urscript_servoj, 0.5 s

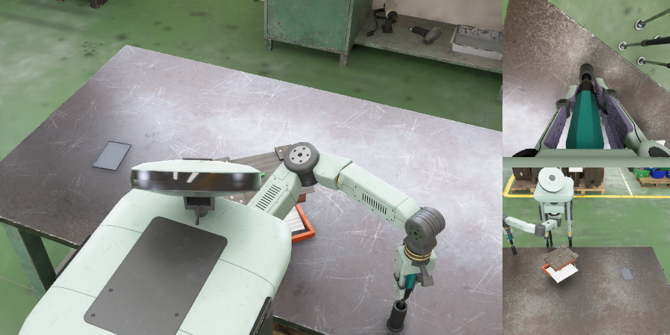R joints 11 109 81 104 70 94 31, 426 -432 186, 1 0 -100, -53 85 -1, 27. Torso joints 615. Base. Camera -529 -409 1448, 67 29 -69, 39 -92 -1
servoj([0.1835, 1.8991, 1.4124, 1.8105, 1.2256, 1.6422, 0.5477])
rq_move(198)
set_torso([0.615])
set_base([0.000, 0.000, 0.0000])

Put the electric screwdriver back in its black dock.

servoj([0.1808, 1.8632, 1.4582, 1.8452, 1.2721, 1.5970, 0.5335])
rq_move(255)
